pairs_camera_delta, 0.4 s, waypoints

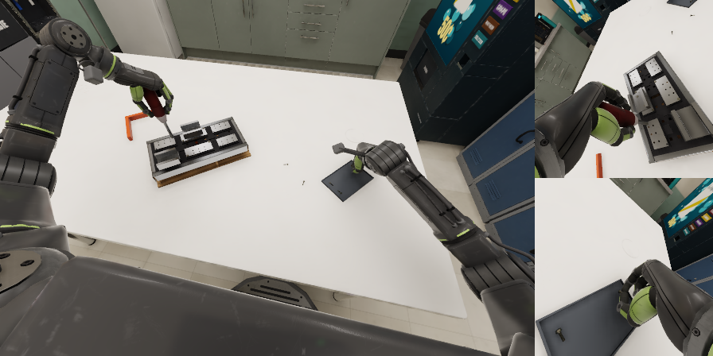R 292 -36 680, 2 50 86, 33 -82 47, 0, tips 18 41 106, 19 53 107, 7 45 63, -10 43 56, -22 41 51. L -319 -199 599, -5 57 82, -84 42 -34, 27, tips 15 -23 124, 23 -64 125, 6 -65 125, -10 -42 57, -22 -42 51. Base. Head 12 56. Camera 557, 0 -56 -83

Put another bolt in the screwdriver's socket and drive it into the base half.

R: position x=-1 y=-1 z=-1 rotation rx=+0.0 ry=-0.4 rz=-0.1 thumb thumb_x=+1 thumb_y=+6 thumb_z=-4 index index_x=+0 index_y=-3 index_z=-1 middle middle_x=+0 middle_y=+0 middle_z=+1 ring ring_x=+0 ring_y=+0 ring_z=+0 little little_x=+1 little_y=+0 little_z=+1 | L: position x=-1 y=+3 z=+3 rotation rx=-0.4 ry=-0.2 rz=+0.2 grip=-15 thumb thumb_x=-1 thumb_y=-13 thumb_z=-3 index index_x=-1 index_y=+8 index_z=-2 middle middle_x=+0 middle_y=+8 middle_z=-3 ring ring_x=+0 ring_y=+0 ring_z=-1 little little_x=+1 little_y=+1 little_z=+0 | base forward=+0 left=+0 turn_left=+0.0
